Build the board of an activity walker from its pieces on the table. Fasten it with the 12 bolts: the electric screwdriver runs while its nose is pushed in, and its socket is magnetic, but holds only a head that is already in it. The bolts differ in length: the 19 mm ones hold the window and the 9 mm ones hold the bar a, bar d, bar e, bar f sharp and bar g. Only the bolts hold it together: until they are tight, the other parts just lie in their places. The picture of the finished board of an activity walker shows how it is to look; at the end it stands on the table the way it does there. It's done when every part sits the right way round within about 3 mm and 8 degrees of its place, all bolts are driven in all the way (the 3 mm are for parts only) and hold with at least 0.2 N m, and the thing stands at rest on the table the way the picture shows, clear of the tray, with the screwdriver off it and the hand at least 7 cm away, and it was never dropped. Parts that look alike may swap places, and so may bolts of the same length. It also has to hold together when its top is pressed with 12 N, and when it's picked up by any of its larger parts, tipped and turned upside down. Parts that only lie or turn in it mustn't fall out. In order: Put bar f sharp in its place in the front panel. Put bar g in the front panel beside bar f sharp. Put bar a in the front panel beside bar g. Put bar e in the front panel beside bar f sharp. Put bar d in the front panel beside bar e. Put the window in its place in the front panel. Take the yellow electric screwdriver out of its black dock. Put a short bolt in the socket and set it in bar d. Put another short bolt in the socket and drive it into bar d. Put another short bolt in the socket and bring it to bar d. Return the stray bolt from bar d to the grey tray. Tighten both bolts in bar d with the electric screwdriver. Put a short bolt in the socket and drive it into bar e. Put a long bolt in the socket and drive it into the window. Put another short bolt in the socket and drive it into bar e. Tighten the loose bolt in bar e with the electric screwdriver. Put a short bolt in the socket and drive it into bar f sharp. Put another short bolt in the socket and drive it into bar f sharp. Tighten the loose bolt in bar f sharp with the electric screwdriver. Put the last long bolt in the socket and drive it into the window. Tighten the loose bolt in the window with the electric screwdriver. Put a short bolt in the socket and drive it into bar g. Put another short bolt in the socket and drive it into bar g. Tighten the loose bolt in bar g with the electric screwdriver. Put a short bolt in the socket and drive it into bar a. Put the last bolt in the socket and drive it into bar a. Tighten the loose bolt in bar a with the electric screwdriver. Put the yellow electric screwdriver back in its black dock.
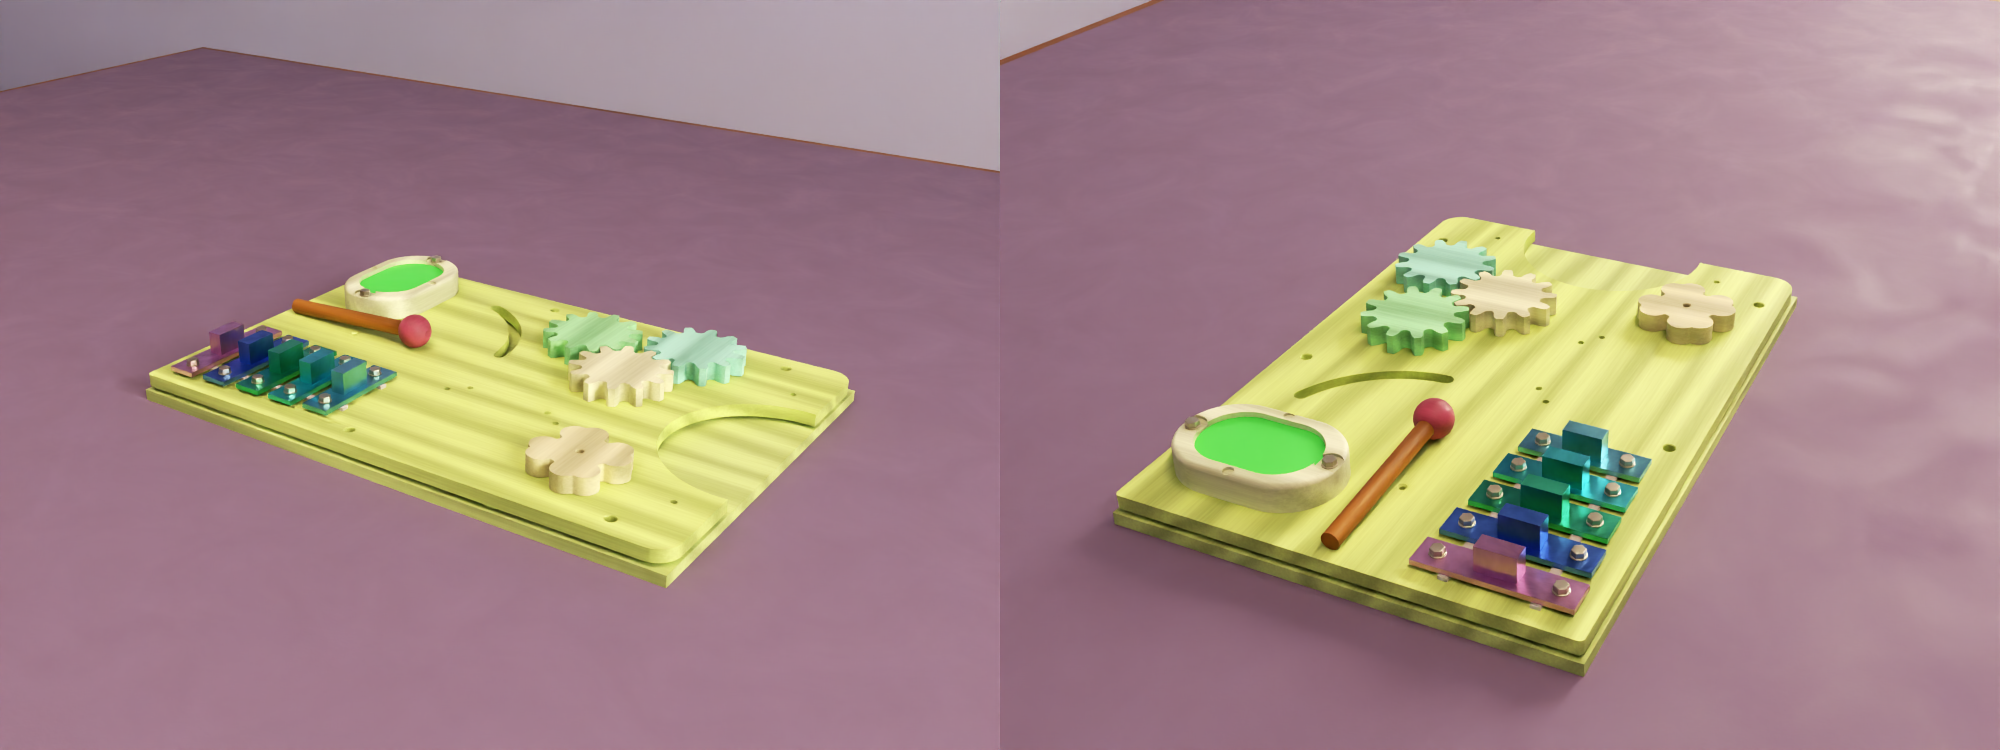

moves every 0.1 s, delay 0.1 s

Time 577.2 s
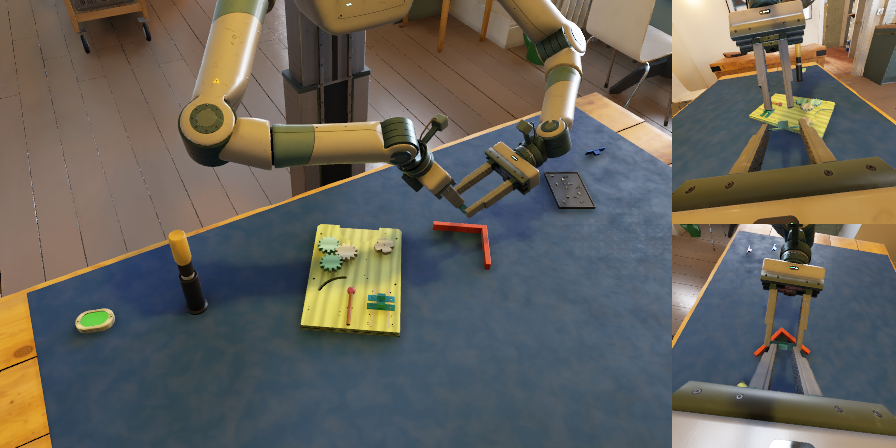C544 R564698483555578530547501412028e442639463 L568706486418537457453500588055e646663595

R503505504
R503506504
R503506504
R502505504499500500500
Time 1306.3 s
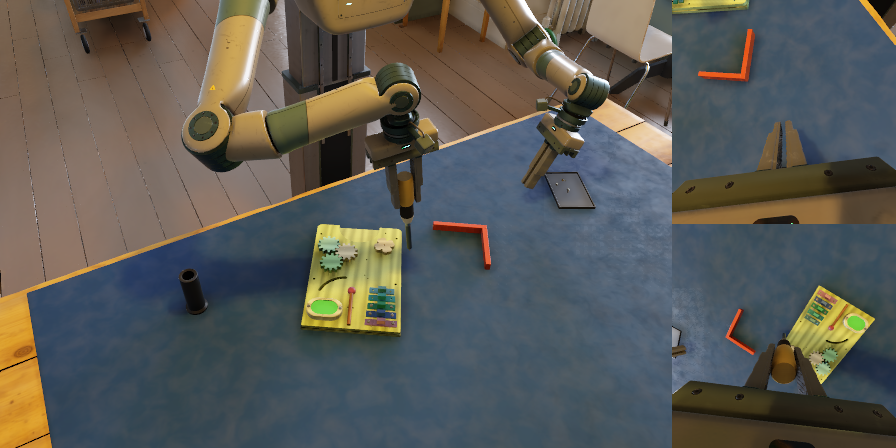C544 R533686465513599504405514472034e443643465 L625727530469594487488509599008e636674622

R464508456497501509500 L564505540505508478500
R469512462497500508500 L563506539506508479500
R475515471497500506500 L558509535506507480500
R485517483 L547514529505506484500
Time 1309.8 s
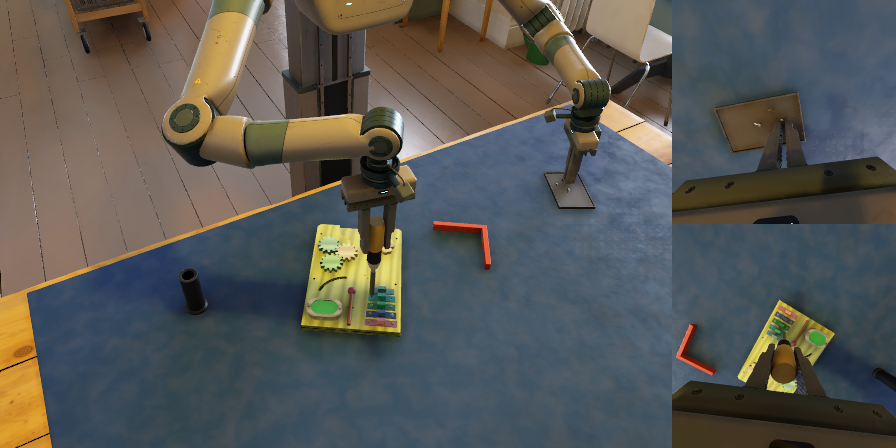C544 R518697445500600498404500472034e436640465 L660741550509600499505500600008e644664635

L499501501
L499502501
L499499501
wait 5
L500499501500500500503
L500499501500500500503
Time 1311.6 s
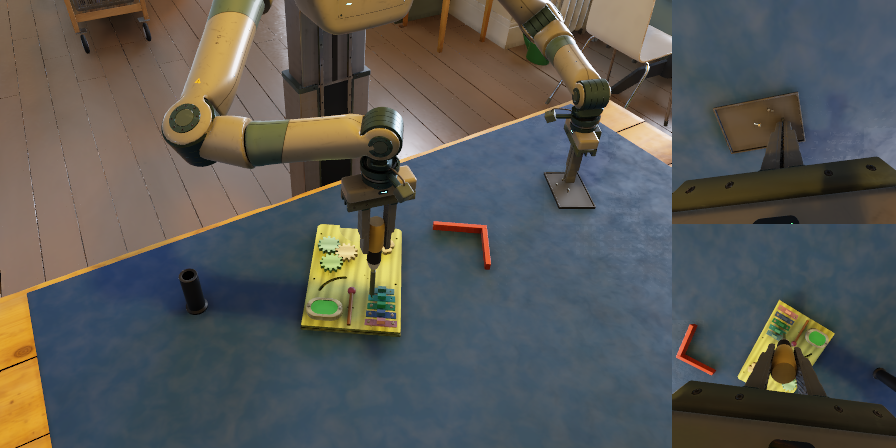C544 R518697445500600498404500472034e436640465 L660741550509600499504500600002e643664635

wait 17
R500499501
R500500501
hold
R500500501
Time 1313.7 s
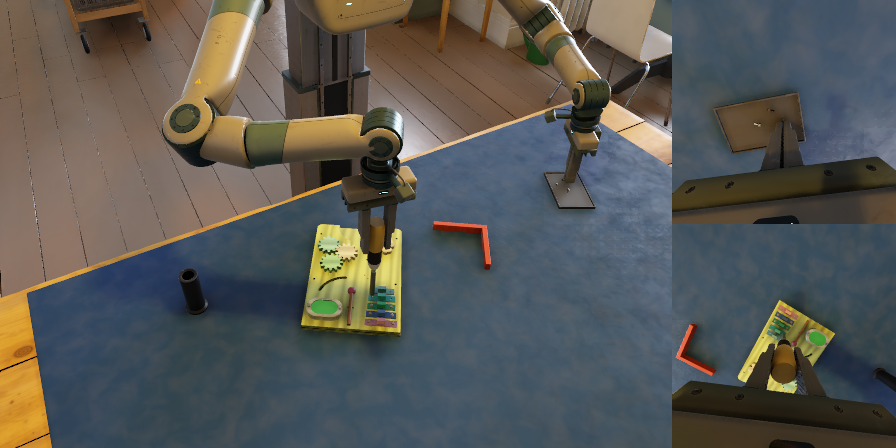C544 R518697445500600498404500472034e436640465 L660741550509600499504500600002e643665634

R500500502
hold
hold
R498499500
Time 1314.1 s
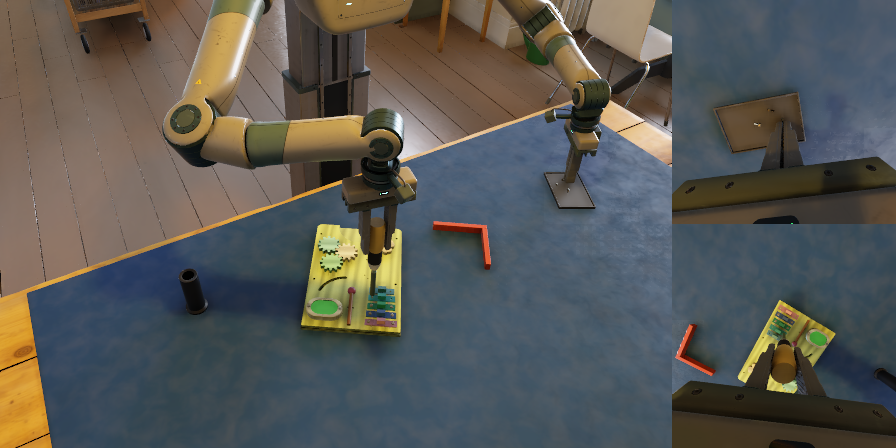C544 R518698446500600498404500472034e436641465 L660741550509600499504500600002e643665634

R499499500
hold
R500498501
R499498502
R499498501
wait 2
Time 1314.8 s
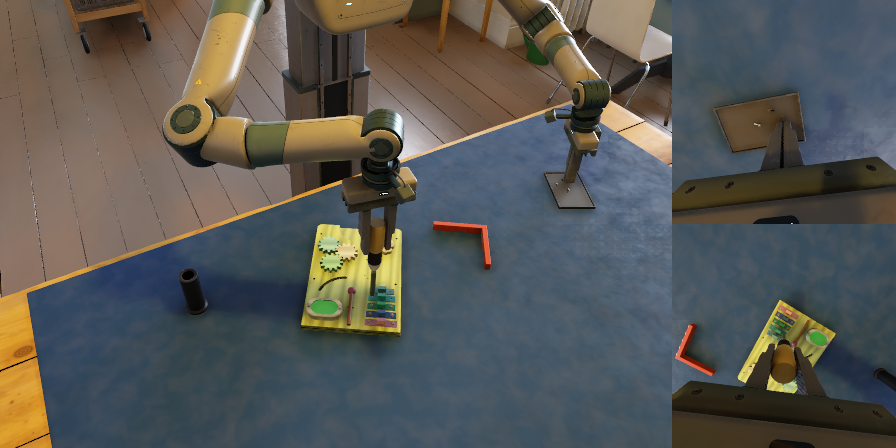C544 R518698445500600498404500472034e436641465 L660741550509600499504500600002e643665634

R500499501
hold
R499499501
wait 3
R500498501
hold
R499498500
R499498500
hold
R500498501
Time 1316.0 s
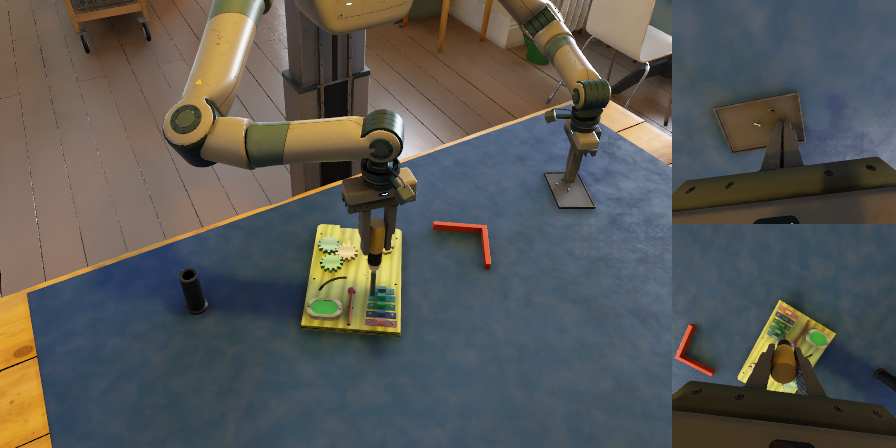C544 R518698445500600498404500472034e436641465 L660741550509600499504500600002e643665634

hold
R499499501
R499500501
hold
R499500501
hold
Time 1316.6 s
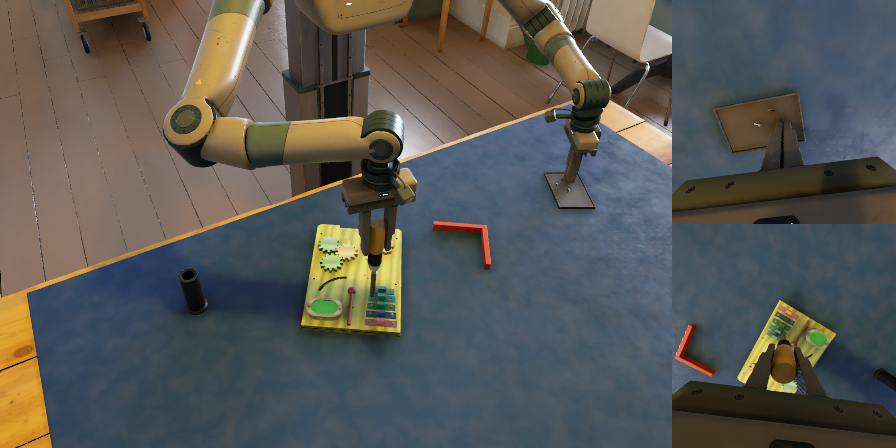C544 R518699445500600498404500472034e436641466 L660741550509600499504500600002e643665634

R500500501
hold
R499499501
hold
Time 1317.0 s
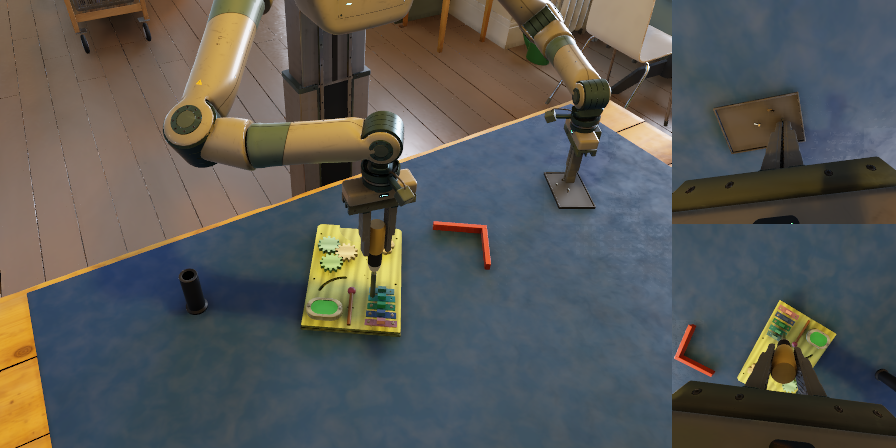C544 R519699445500600498404500472034e436641466 L660741550509600499504500600002e643665634

R499499500
R499499501
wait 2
R499499501
hold
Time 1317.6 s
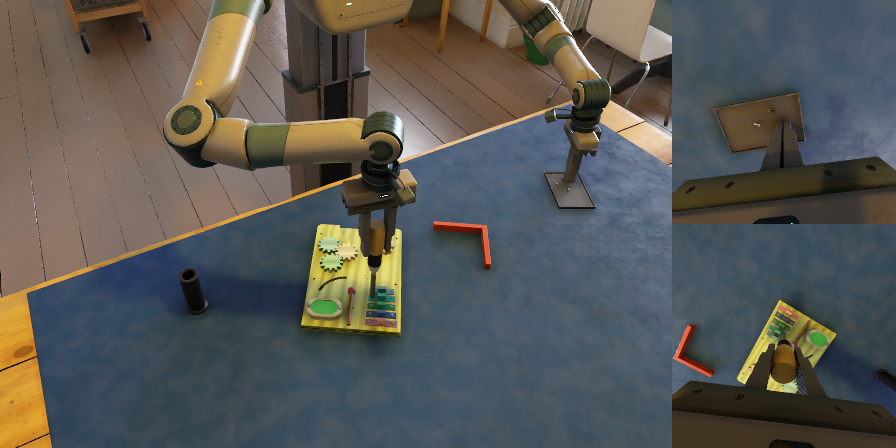C544 R518699445500600498404500472034e436641466 L660741550509600499504500600002e643665634

hold
R499500501
hold
R499501501
R499498501
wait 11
R499499500
R498500500
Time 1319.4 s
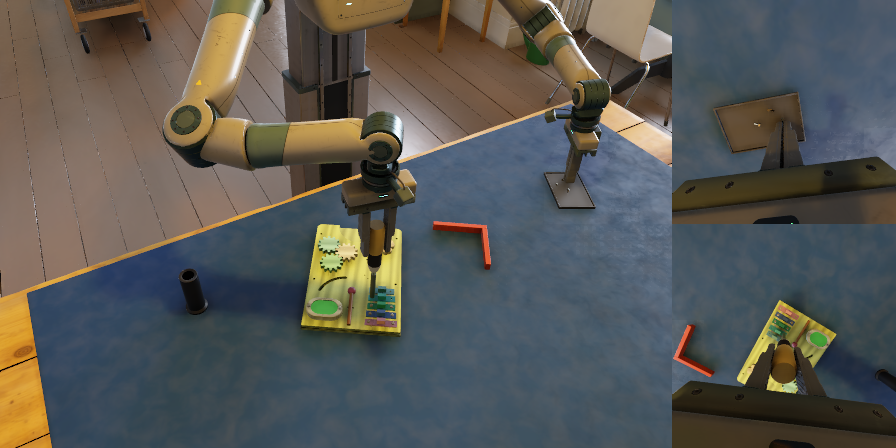C544 R518699445501600498404500472034e436641466 L660741550509600499504500600002e643665634

R498503500
R498504501
R499506501
hold
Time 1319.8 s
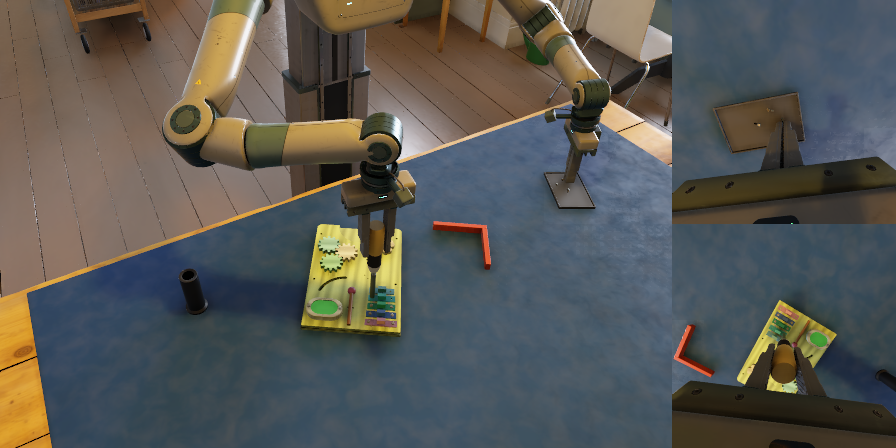C544 R518700445501600498404500472034e436641466 L660741550509600499504500600002e643664634

hold
hold
hold
hold
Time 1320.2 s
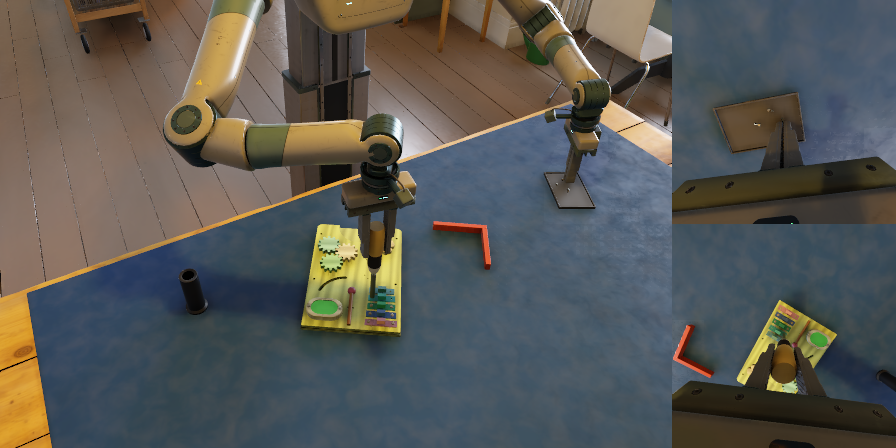C544 R518700445501600498404500472034e436642466 L660741550508600499504500600002e643665634

R499504501
hold
hold
hold
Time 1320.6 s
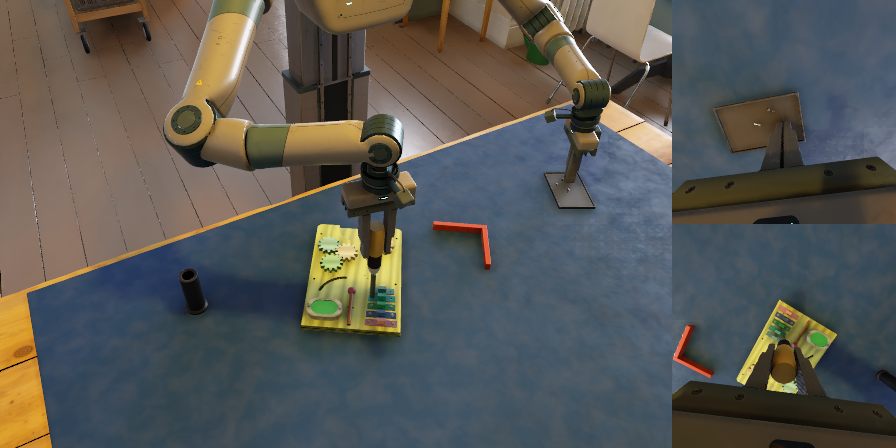C544 R518700445501600499404500472034e436642466 L660741550509600499504500600002e643665634

R498503500
R498501501
R499498501
R499498501
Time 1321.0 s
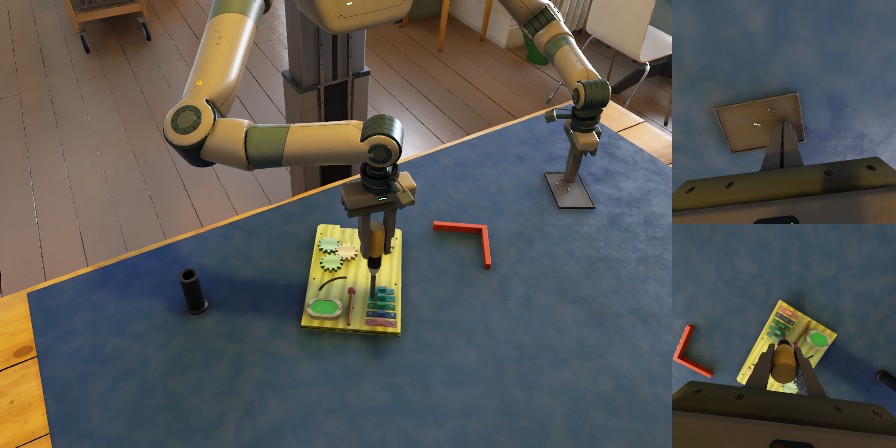C544 R518700445501600499404500472034e436642466 L660741550509600499504500600002e643665634

hold
R499500501
hold
hold
hold
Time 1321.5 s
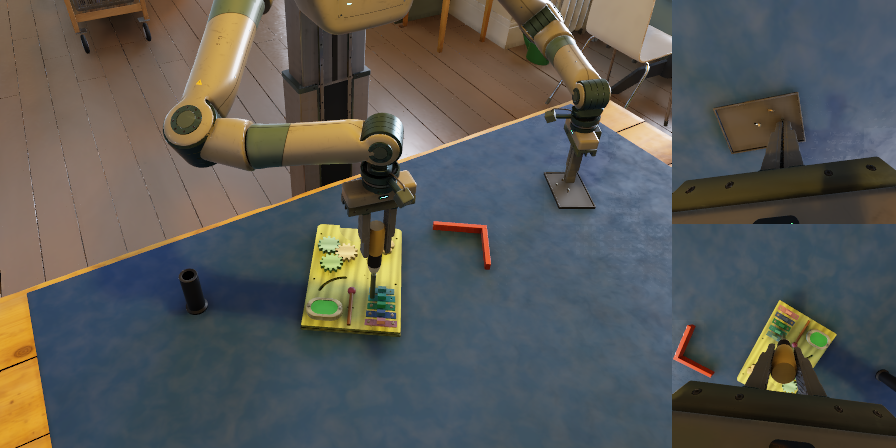C544 R518700445501600499404500472034e436641466 L660741550509600499504500600002e643665634

hold
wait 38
R498500500501500499500
R496499499501500498500
R493500498502500495500
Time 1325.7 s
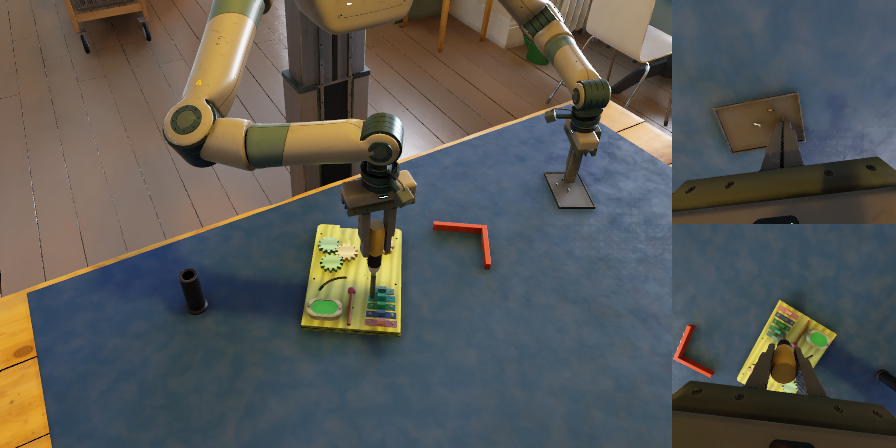C544 R518700445501600499404500472034e436641466 L660741550509600499504500600002e643665634

R489500497502500492500
R486500496503500490500
R484500496504500488500
R483501496504500487500
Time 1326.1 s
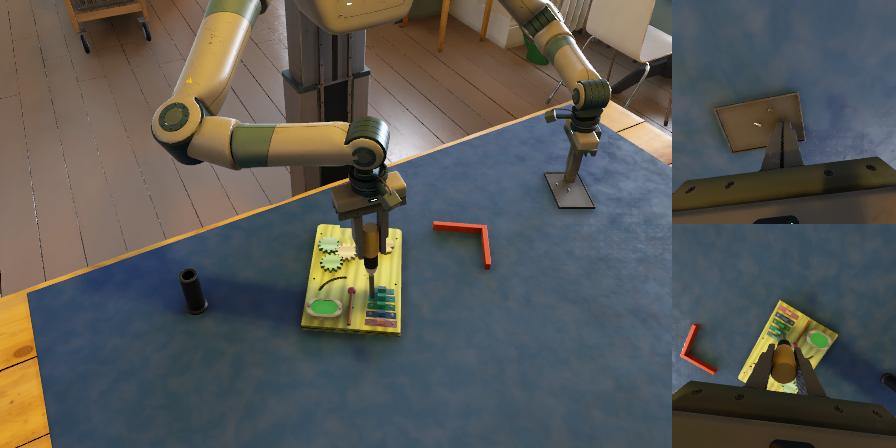C544 R516700444508600501404508473034e429641468 L660741550508600499505500600002e643665634

R483502496504500486500
R483503496504500486500
R483504496505500486500
R483505496505500486500
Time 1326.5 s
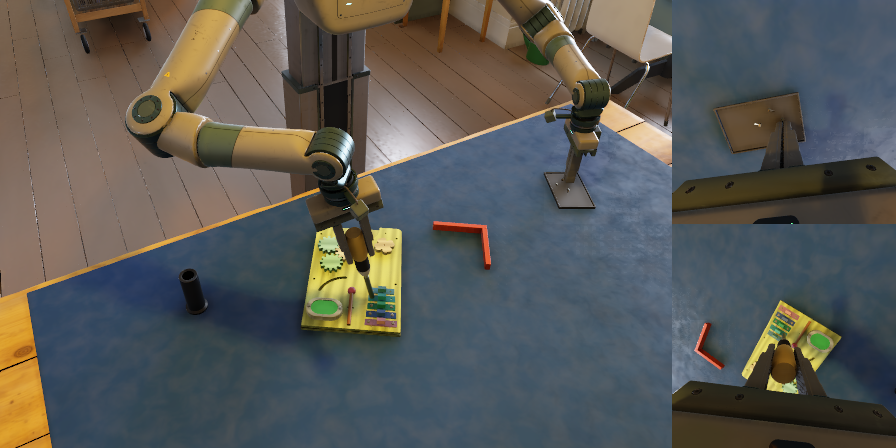C544 R510701443523597506407524473034e416640473 L660741550509600499505500600002e643665634

R484506497505500487500
R486506498504500488500
R488505498504500490500
R491502499503500492500
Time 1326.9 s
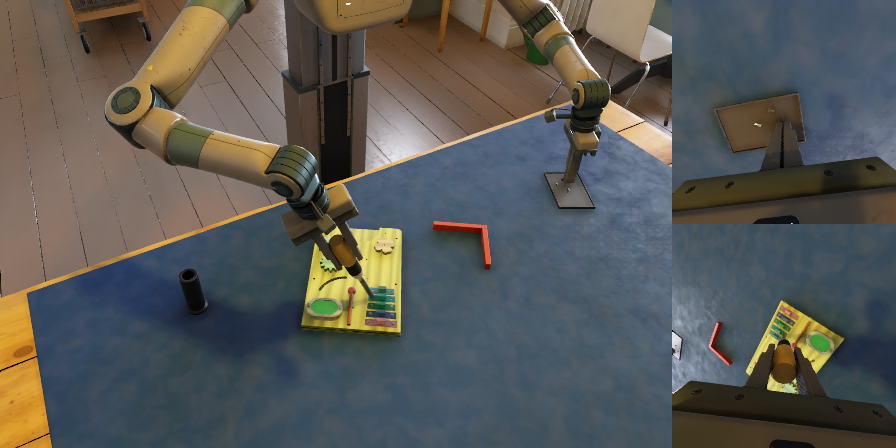C544 R505703441538592511412540475034e406639478 L660741550509600499504500600002e643665634

R494500499502500495500 L500498501
R497495500 L500493501
R498490501 L497486500
R500484502 L488479495499499504500
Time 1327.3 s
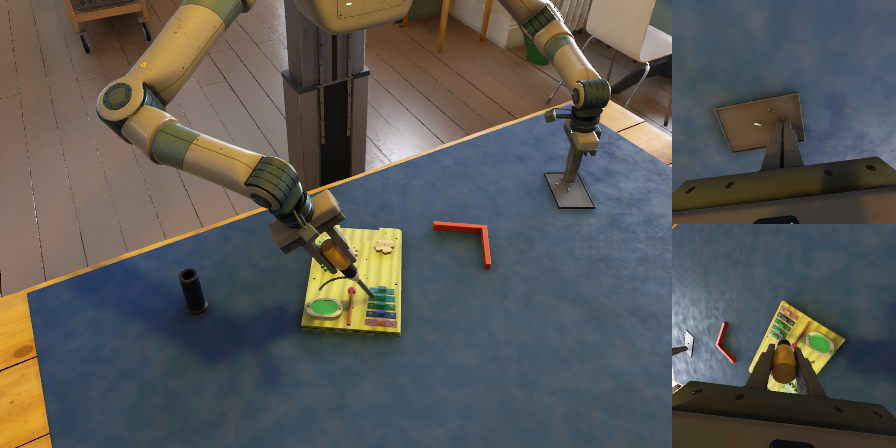C544 R502703440545589513415546476034e403639481 L660740550509600499504500600002e644664634

R502481504 L475474487497497508500
R511479514 L459478477496495514500
R522479525500500501500 L445485469495493518500
R535480538 L437492463494493521500
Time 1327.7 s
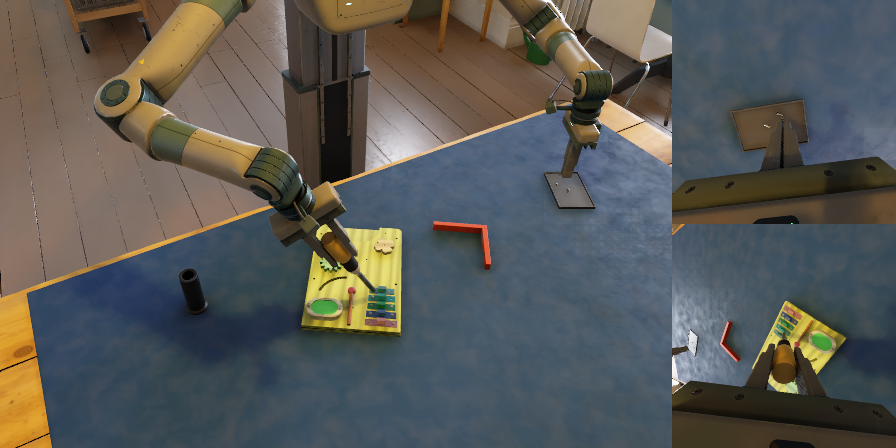C544 R503698441545589513415546476034e402637480 L654733547502600497502503600002e644665633

R544483545499499502500 L433496461494492523500
R549484548499499502500 L433496460494492523500
R550485549499499503500 L433495460495492524500
R551485549 L433494461496493524500
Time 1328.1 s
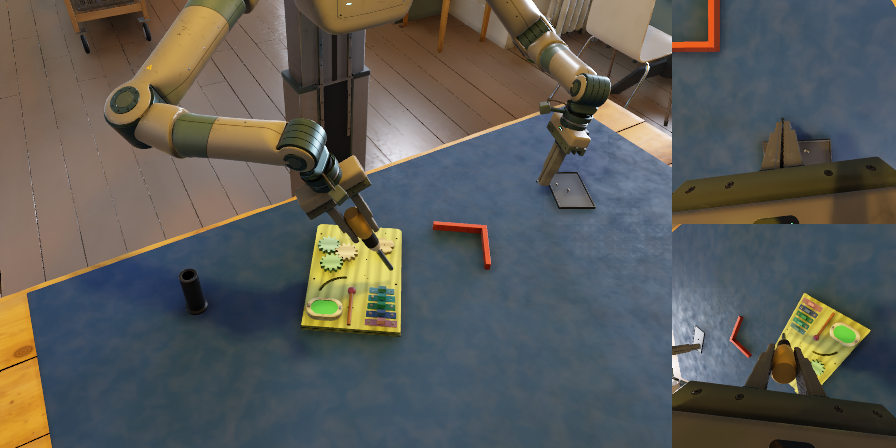C544 R516693454543590512414544475034e408640477 L633731534479597490492508599002e637672625

R551487550500500503500 L433493461496493524500
R552488551 L433493462497493524500
R552489553499500503500 L433492461497493523500
R552488552 L433492462498493524500
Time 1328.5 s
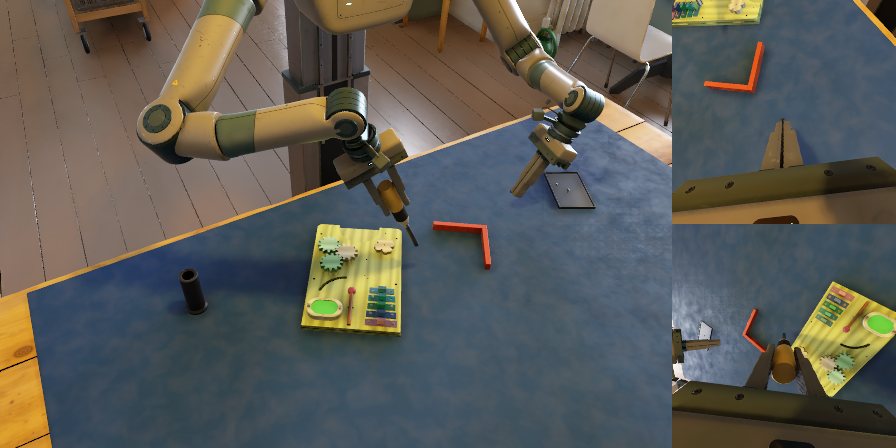C544 R532689469539591512412541475034e424646473 L612730522455588484482508598002e628680616

R551487552499500503500 L433491463498493523500
R547487548499500502500 L436491465498494523500
R540489543499500502500 L442491467498495520500
R529491532 L452492473499496516500
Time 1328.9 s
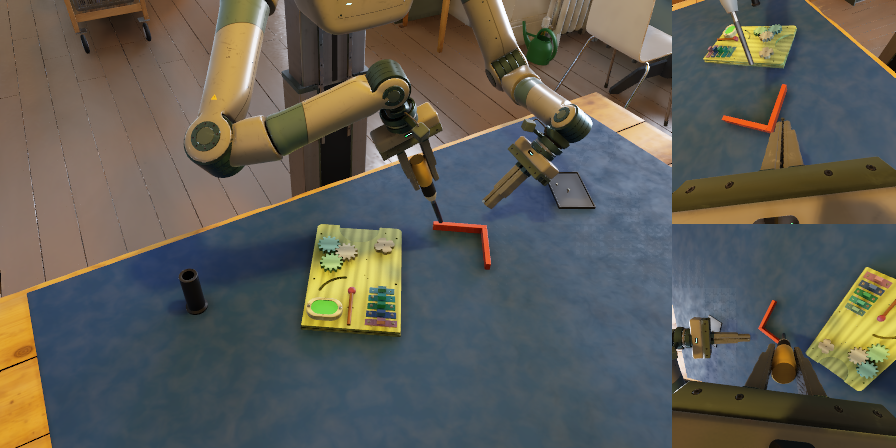C544 R549686485536593510411538475034e445652470 L590727509435573479473504596002e617687607

R518493522 L463492480499497510500
R509495512 L476494489500498506500
R505496507 L486496495
R503497504 L493498499
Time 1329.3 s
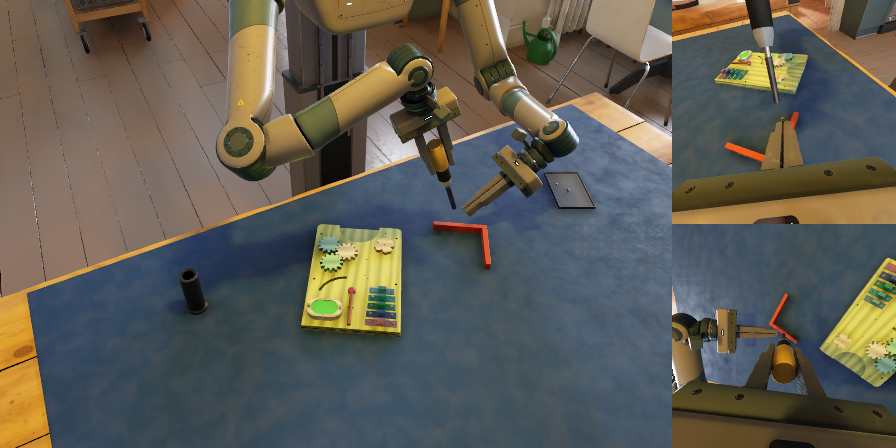C544 R557684494535593510411537474034e457654470 L577725502426563476469500595002e609690601

R503497503 L496498500
R502497503 L497498500
R502497503 L497498500
L497498500
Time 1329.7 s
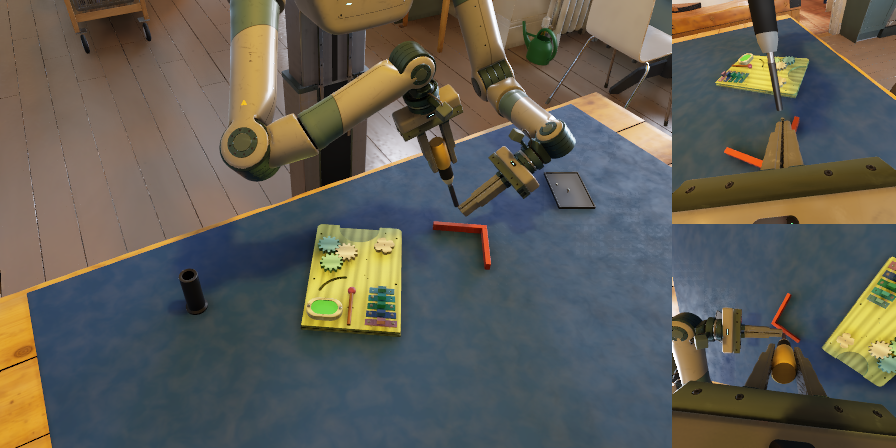C544 R558684495536593510411537474034e459654470 L575725501425562475468500595002e608690601

R501498503 L497498500
L497498500
R501498503
R500498502
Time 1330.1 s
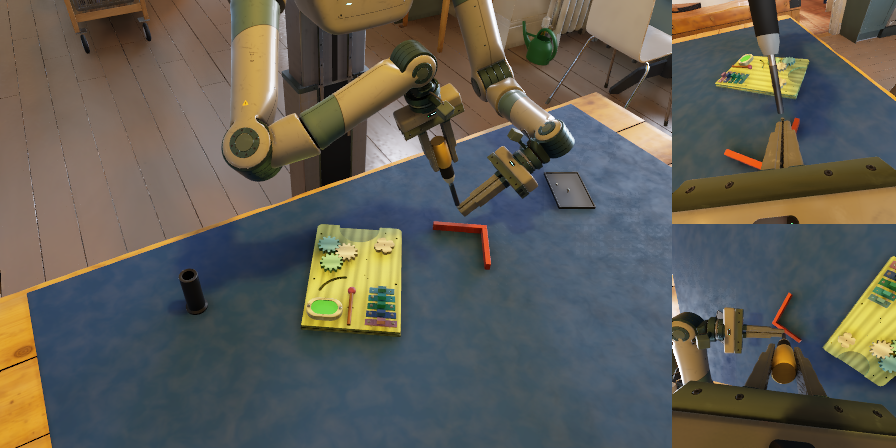C544 R559683495536593510411537474034e460654470 L574724501425562475468500595002e607691601

hold
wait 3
R499498501500500501500
hold
hold
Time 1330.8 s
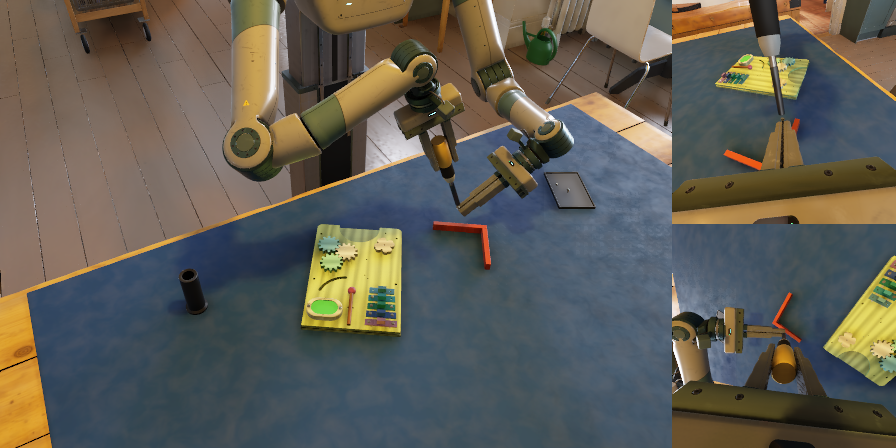C544 R559683496535593510411537474034e460654470 L574724501425562475468500595002e607691601

hold
hold
L499499501
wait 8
L499498501
L498496501499501499500
L498495501
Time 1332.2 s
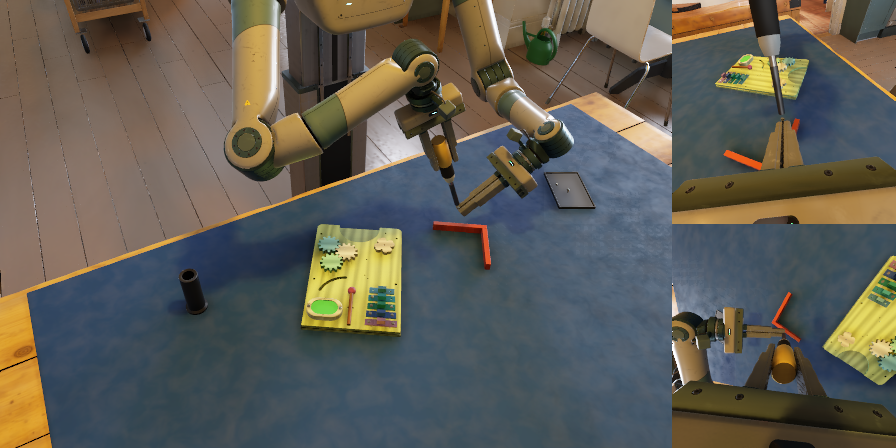C544 R559683496535593510410536474034e461654470 L574724501425562475468500595002e607691601

L498494501
L499495501
L499496500
L499496500
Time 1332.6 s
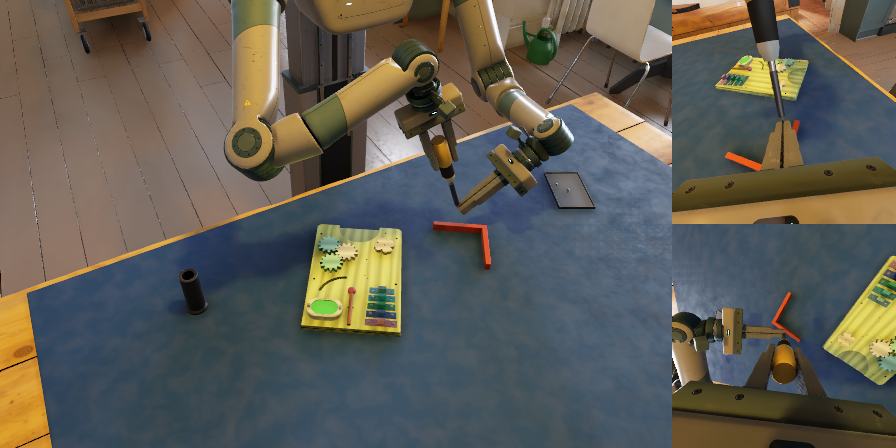C544 R559683496535593510410536474034e461654470 L574723501426562475469501595002e608690601

hold
L499497501
L499497501
hold
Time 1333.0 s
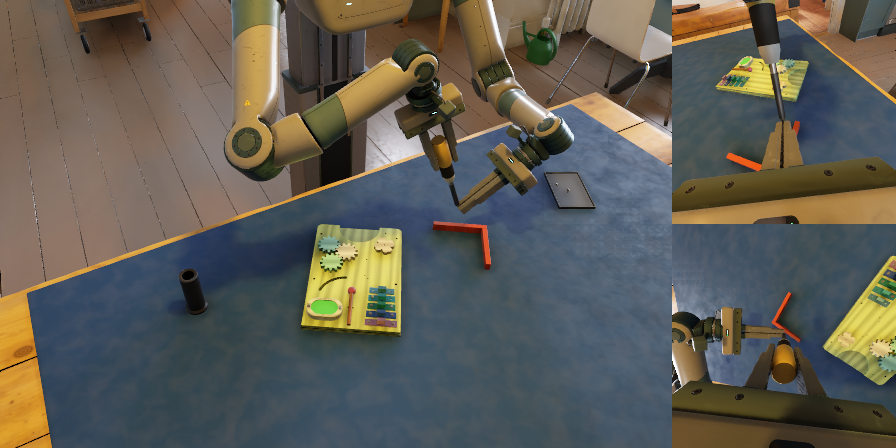C544 R559683496535593510410536474034e461654470 L573722501426562475469501595002e608690600

L498499501
hold
L498499500
hold
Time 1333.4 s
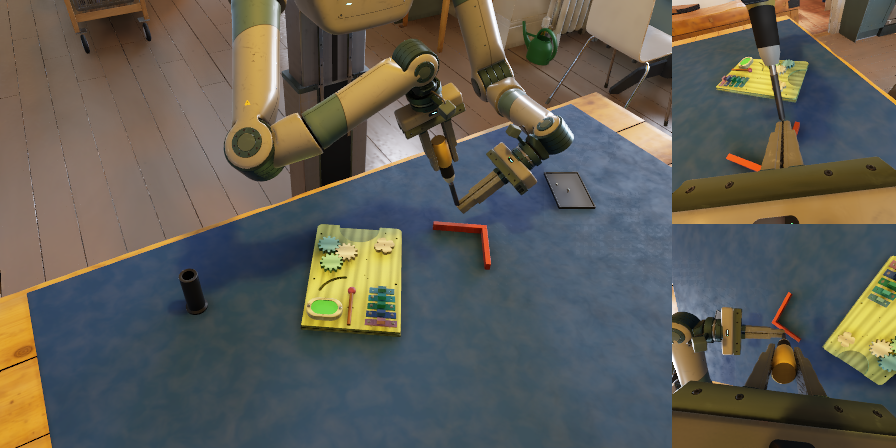C544 R559683496535593510410536474034e461654470 L573722501426562475469501595002e608690600

L500498500
hold
L501497501
L500497502
L498498501
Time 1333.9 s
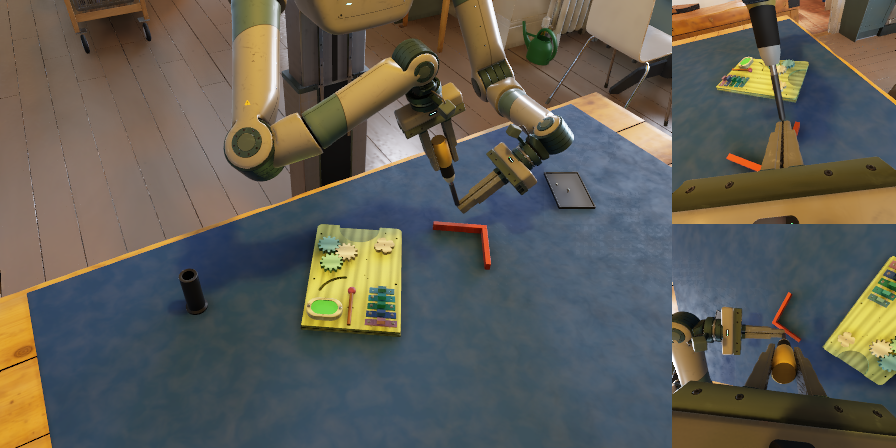C544 R559683496535593510410536474034e461654470 L573721501426562476469501595002e608690600

R500499501498494499500
R500499501495486498500 L498499500
R500499501492479497500
R500499501491475496500 L500498501
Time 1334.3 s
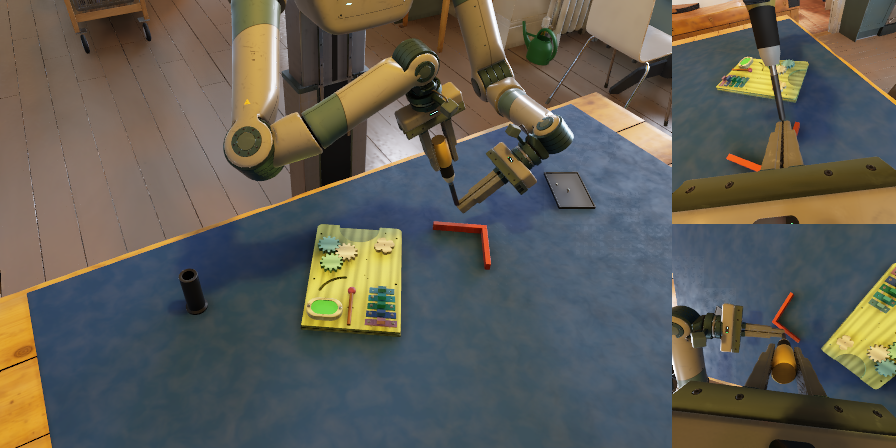C544 R559683496534593510413536466034e461653470 L573722501426563476469501595002e608690600

R500499501490473496500
R500499501490472496500 L499498502
R500499501490472496500
R500499501490473496500e496487492 L498498501
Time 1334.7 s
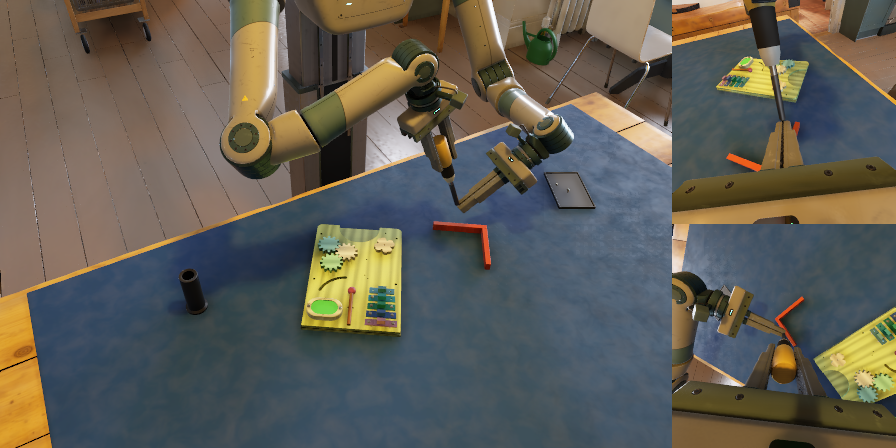C544 R559683496535593510429534438034e459650467 L573721501426563475469501595002e608690600

R500499501490473496500 L499498500
R500498501490473496500
R500498501490472496500
R500498501490472496500 L500499501
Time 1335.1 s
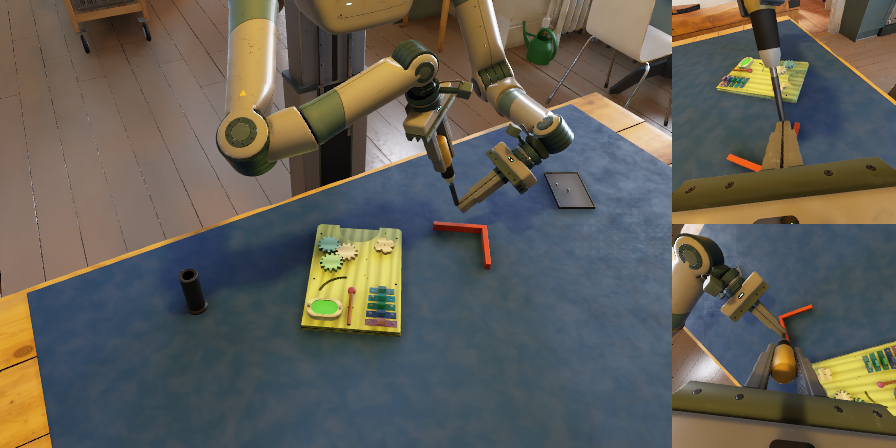C544 R559683496535593510453527416034e458646465 L573721501426562475469501595001e608690600

R500498502490473496500
R499498502490473496500 L499499502
R499498502491473496500
R499498502491472496500 L499500501
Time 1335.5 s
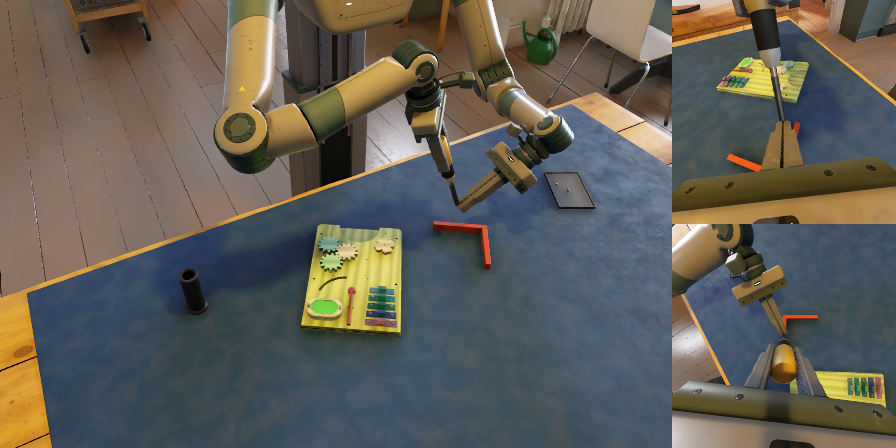C544 R559683496535593511482518403034e458643463 L573721501426562475469501595001e608690600

R500498501492478496500
R500498501495486498500
hold
hold
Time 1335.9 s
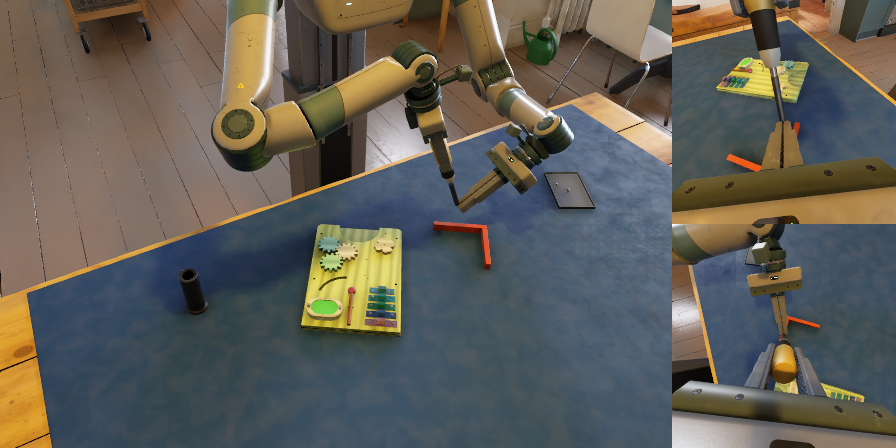C544 R559683496535593511505510401034e457641462 L573721501426562475469501595002e608690600

hold
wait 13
L499499501500500500515
L499500501500500500507
hold
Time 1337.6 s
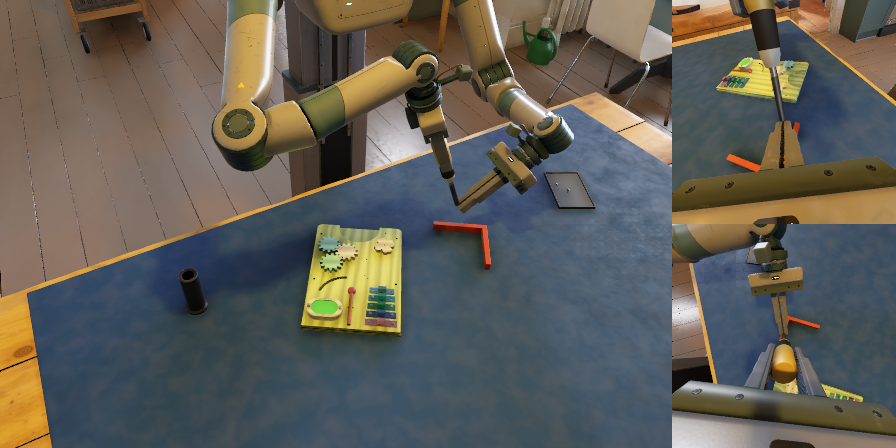C544 R559683496535593512506510401034e458640462 L573721501426562476469501595010e608690600

hold
hold
L503498502
L509497504
R498497500 L519497507496503496500
